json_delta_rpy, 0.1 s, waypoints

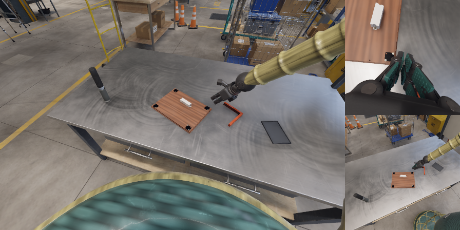R 771 -125 82, 36 37 -86, 77 -63 5, 6. Camera 126 13 663, 63 12 -77, 19 -98 0

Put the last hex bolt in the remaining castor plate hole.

{"arm": {"position": {"x": 43.8, "y": 89.9, "z": 0.0}, "rotation": {"roll": -7.8, "pitch": 6.9, "yaw": 5.2}, "grip": 0.00}}
